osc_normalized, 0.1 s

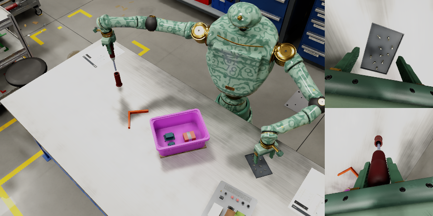R 293 -757 312, 0 0 -100, -97 -26 0, 35. L 496 321 77, 8 9 -99, 74 -68 0, 84. Base. Camera 1448 302 1521, -55 -34 -76, -47 88 -6

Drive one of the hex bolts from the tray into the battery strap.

[0.000, 0.000, 0.000, 0.000, 0.000, 0.000, 0.60, 0.059, -0.007, -0.002, -0.058, 0.027, 0.146, -0.06, 0.000, 0.000, 0.000]
